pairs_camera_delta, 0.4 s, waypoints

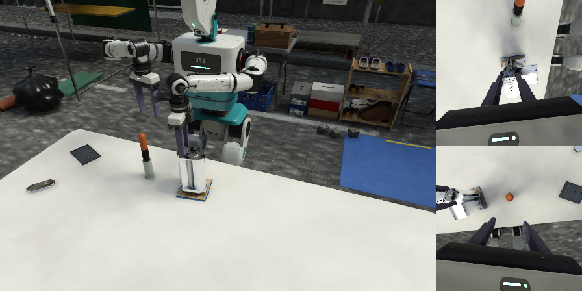R -282 -142 1226, 2 82 58, -80 -33 50, 78. L -132 9 1135, 2 82 57, 22 -56 80, 39. Base. Camera 887, -2 -82 -58

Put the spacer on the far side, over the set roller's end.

R: position x=+0 y=+0 z=+0 | L: position x=-2 y=+3 z=+4 rotation rx=+0.0 ry=+0.6 rz=+0.4 grip=-10
